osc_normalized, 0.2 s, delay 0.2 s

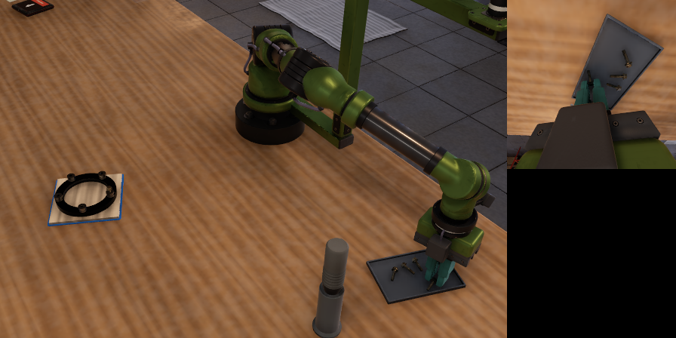R 41 563 19, -1 1 -100, 26 -97 -1, 11. Camera 685 932 802, -44 -64 -63, -83 56 0

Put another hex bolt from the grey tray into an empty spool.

[0.050, -0.060, 0.080, -0.014, 0.035, 0.050, 0.99]
